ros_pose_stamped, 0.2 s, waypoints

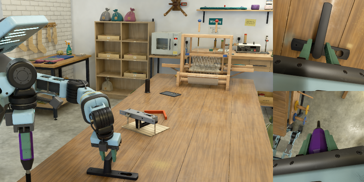R 531 -350 280, 0 0 -100, 50 -87 0, 34. L 607 84 64, -1 35 -94, 100 2 -1, 36. Base. Camera 994 -1020 637, -23 94 -24, 97 24 1
right_pose: {position: {x: 0.5314, y: -0.3502, z: 0.2804}, orientation: {x: 0.966, y: 0.259, z: -0.001, w: 0.001}}
right_gripper: {position: 0.0336}
left_pose: {position: {x: 0.6065, y: 0.0837, z: 0.0637}, orientation: {x: -0.691, y: -0.701, z: -0.121, w: 0.128}}
left_gripper: {position: 0.0355}
base: {forward: 0.0000, left: 0.0000, turn_left: 0.000}

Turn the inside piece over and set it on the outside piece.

right_pose: {position: {x: 0.5312, y: -0.3500, z: 0.2816}, orientation: {x: 0.966, y: 0.259, z: -0.001, w: 0.001}}
right_gripper: {position: 0.0000}
left_pose: {position: {x: 0.6062, y: 0.0827, z: 0.0627}, orientation: {x: -0.690, y: -0.701, z: -0.124, w: 0.130}}
left_gripper: {position: 0.0000}
base: {forward: 0.0001, left: 0.0002, turn_left: 0.000}
